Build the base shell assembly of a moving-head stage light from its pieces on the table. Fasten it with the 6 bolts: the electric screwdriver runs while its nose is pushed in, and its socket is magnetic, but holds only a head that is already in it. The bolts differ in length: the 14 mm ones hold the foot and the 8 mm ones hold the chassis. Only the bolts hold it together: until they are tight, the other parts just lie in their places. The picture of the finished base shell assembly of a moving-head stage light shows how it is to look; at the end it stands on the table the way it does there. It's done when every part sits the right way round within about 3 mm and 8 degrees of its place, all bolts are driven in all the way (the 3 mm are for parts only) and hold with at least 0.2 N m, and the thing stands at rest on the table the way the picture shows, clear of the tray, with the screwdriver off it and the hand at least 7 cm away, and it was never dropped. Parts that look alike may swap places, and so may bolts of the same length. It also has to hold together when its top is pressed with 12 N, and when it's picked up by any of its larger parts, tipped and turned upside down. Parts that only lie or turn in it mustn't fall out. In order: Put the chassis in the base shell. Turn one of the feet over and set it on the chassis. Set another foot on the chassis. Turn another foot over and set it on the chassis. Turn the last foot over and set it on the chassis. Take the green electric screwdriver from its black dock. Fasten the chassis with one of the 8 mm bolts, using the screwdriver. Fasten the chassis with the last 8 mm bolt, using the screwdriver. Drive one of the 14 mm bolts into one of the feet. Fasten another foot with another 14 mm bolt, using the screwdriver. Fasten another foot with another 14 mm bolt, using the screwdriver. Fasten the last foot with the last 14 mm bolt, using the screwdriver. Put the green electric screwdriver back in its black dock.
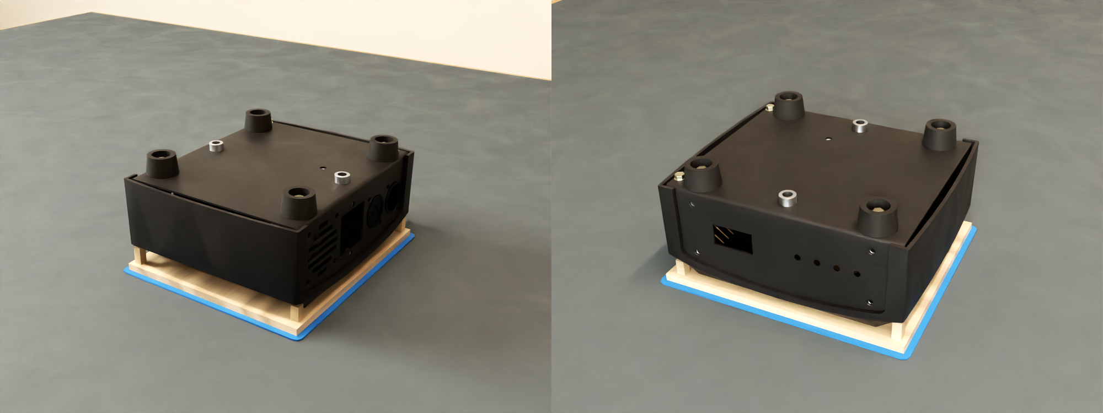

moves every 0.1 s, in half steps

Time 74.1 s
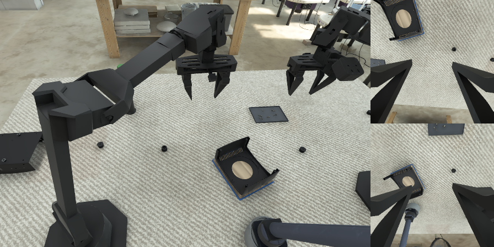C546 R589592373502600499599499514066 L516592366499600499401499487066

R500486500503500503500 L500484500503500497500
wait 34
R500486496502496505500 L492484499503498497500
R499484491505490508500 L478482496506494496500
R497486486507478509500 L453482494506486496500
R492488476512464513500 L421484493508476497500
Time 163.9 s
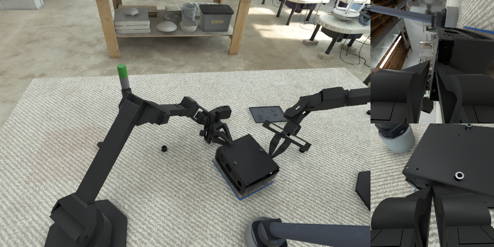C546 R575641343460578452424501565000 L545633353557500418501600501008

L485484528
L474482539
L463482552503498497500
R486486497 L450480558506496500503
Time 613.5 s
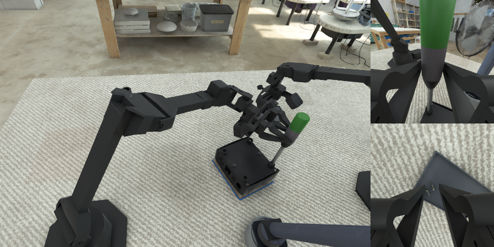C546 R587647412498599512572493569022 L576603335571517431430502429032

L498442493505502491500
L499436491
L497434490504500489500
L498442489504500489500
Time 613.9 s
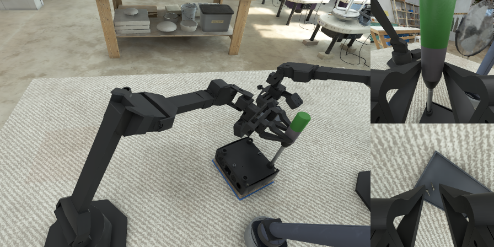C546 R587647412498599512572493569022 L576602335570517431430501429032

L501462492503500493500
L503482493500500494500
L502488494500500496500
L501490496
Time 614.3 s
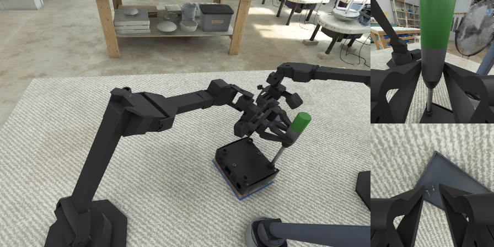C546 R587647412498599512572493569022 L576602334570517431430502429032

L503488497
hold
hold
hold
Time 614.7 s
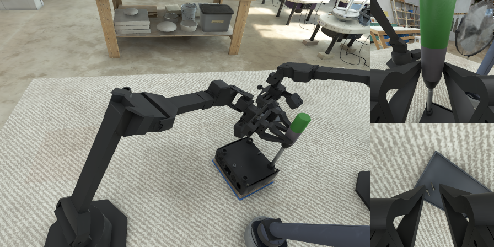C546 R587647412498599512572493569022 L576602334570517431430502429032

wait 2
L503476497502498494500
L503454499505498491500
L504442501507498488500
L500452504506500490500
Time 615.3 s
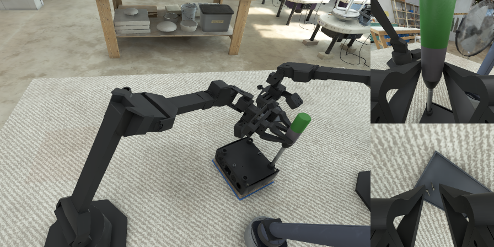C546 R587647412498599512572493569022 L576603334570517431430501429032

L497460507505500491500
L493458502
L489452496503500493500
L492450488
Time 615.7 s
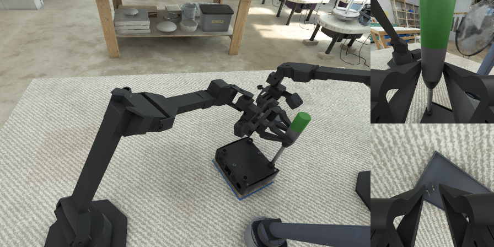C546 R587647412498599512572493569022 L576602335570517431430502429032

L495450485
L502454488
L507460492
L508468497
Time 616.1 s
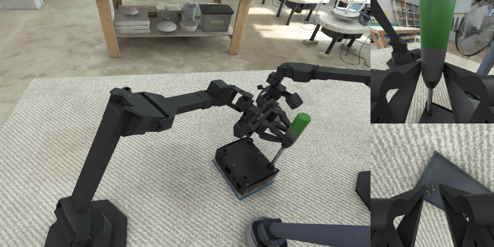C546 R587647412498599512572493569022 L576602334570518431430501429032

L507472503503500493500
L505474508
L503472510
L494460504503500493500
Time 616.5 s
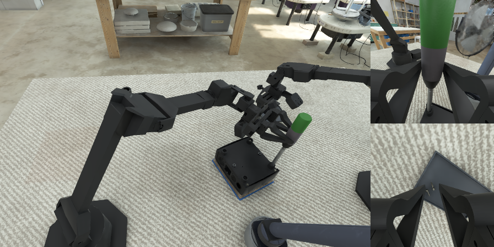C546 R587647412498599512572493569022 L576602334570517431430502429032

L491450501
L491448496
L491448495
L495448492504500491500
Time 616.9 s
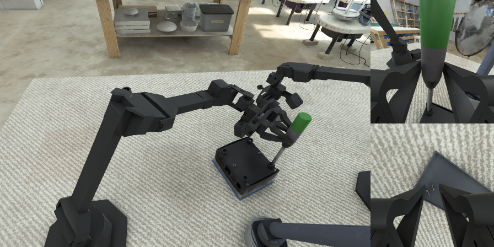C546 R587647412498599512572493569022 L576602334570517431430501429032

L499452491
L504464495504500491500
L506472500503500493500
L505474504
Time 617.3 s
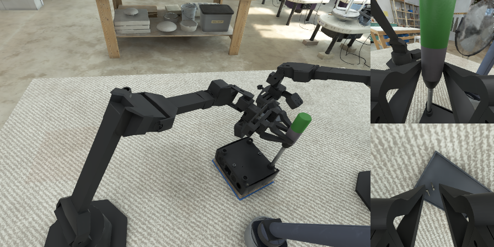C546 R587647412498599512572493569022 L576602334570517431429502429032

L504476506502498494500
hold
hold
hold
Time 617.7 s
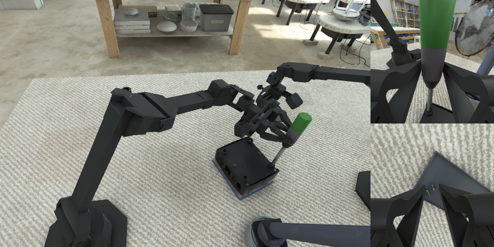C546 R587647412498599512572493569022 L576602334570517431430502429032

hold
hold
hold
hold
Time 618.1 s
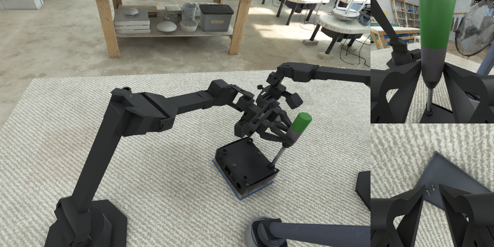C546 R587647412498599512572493569022 L576602334570517431430502429032

hold
L500480504
L501492503501500498500
L499502502500500500500
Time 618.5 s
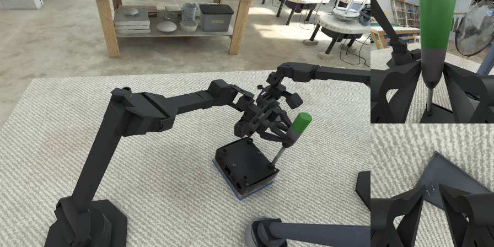C546 R587647412498599512572493569022 L576602334570517431430502429032

L497512503
L497520503499500502500
L497528503500500504500
L496532500
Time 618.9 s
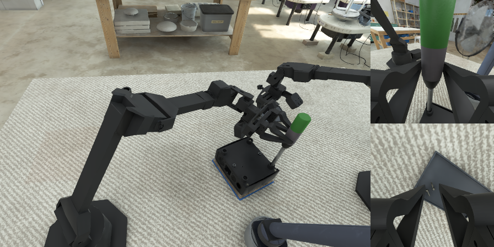C546 R587647412498599512572493569022 L576603334570517431430501429032

L496534500502500507500
L495536502
hold
hold
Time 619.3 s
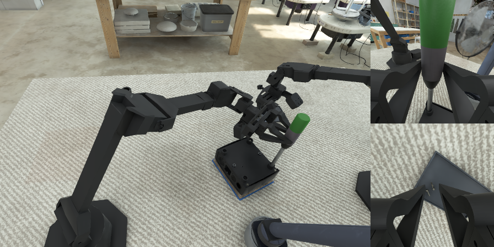C546 R587647412498599512572493569022 L576603334571516431430501429032

hold
L497532497
hold
hold
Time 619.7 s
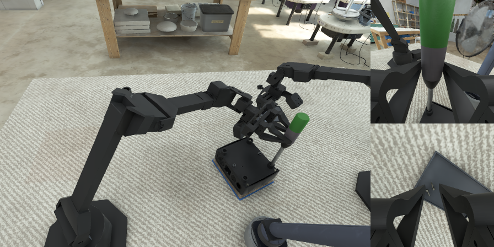C546 R587647412498599512572493569022 L576603335571516431430501428032

hold
L497526497
hold
hold
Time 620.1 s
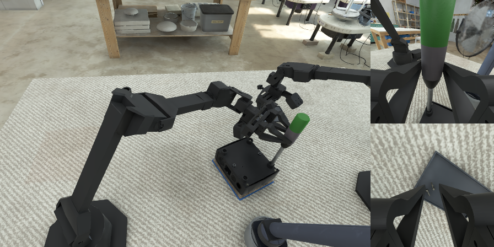C546 R587647412498599512572493569022 L576603335571516431430502428032

hold
hold
hold
L496534499
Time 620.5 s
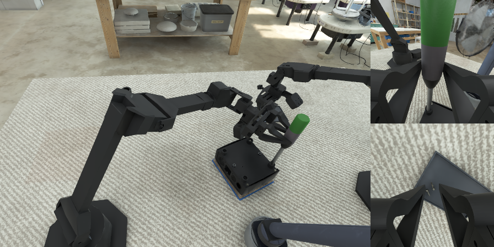C546 R587647412498599512572493569022 L576604335571516431430503429032

hold
hold
hold
hold
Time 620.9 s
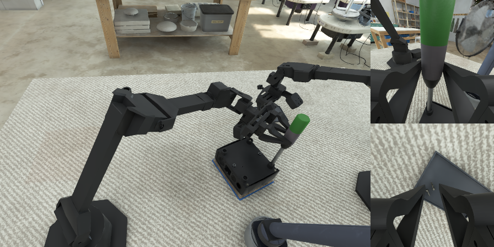C546 R587647412498599512572493569022 L576604335571516431430501428032

hold
hold
hold
L497536497
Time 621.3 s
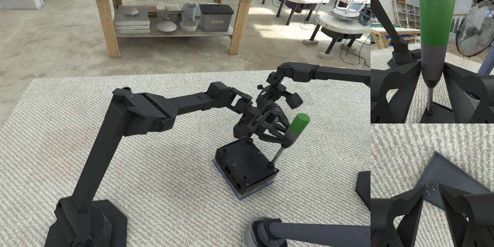C546 R587647412498599512572493569022 L576604335571516431430502428032

hold
hold
hold
hold
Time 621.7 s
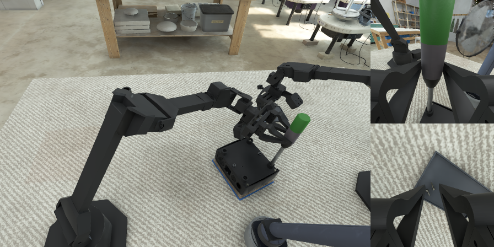C546 R587646412498599512572493569022 L576604335571516431430502428032

hold
hold
L494534498
hold
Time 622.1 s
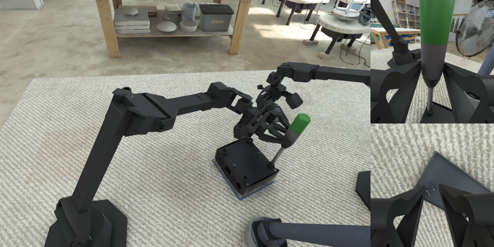C546 R587646412498599512572493569022 L576604335571516431430502428032

hold
L494536498
hold
hold
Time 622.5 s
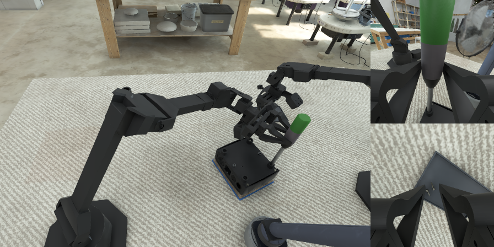C546 R587646412498599512572493569022 L576604335571516431430502428032

hold
hold
hold
hold
